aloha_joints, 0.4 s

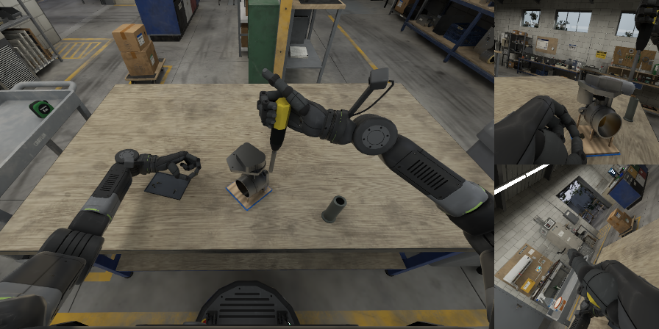R joints 47 49 -46 122 103 -24 61, 400 -13 1175, -29 96 0, 96 29 -1, 0, tips 65 95 80, 22 49 76, 5 47 77, -12 46 77, -29 52 77. L joints 34 28 -21 55 114 -83 -44, 475 167 864, -40 -76 -51, -70 61 -37, 0, tips 19 -40 106, 19 -54 107, 6 -45 63, -10 -43 56, -22 -42 51. Torso joints 328. Base. Head 0 50. Camera 78 0 1414, 63 0 -78, 0 -100 0
[0.589, 0.484, -0.367, 0.957, 1.994, -1.451, -0.773, 0.00, 0.019, -0.040, 0.106, 0.019, -0.054, 0.107, 0.006, -0.045, 0.063, -0.010, -0.043, 0.056, -0.022, -0.042, 0.051, 0.827, 0.863, -0.795, 2.121, 1.789, -0.413, 1.060, 0.00, 0.065, 0.095, 0.080, 0.022, 0.049, 0.076, 0.005, 0.047, 0.077, -0.012, 0.046, 0.077, -0.029, 0.052, 0.077, 0.328, 0.000, 0.000, 0.000, 0.000, 0.871]

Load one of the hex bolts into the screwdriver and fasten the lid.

[0.408, 0.466, -0.275, 1.127, 2.172, -1.263, -0.467, 0.00, 0.019, -0.045, 0.104, 0.020, -0.049, 0.105, 0.006, -0.045, 0.064, -0.010, -0.044, 0.056, -0.022, -0.042, 0.051, 1.053, 0.565, -0.927, 1.936, 1.669, -0.496, 1.184, 0.00, 0.065, 0.096, 0.079, 0.022, 0.049, 0.074, 0.005, 0.047, 0.073, -0.012, 0.046, 0.074, -0.029, 0.050, 0.076, 0.326, 0.000, 0.000, 0.000, -0.001, 0.871]
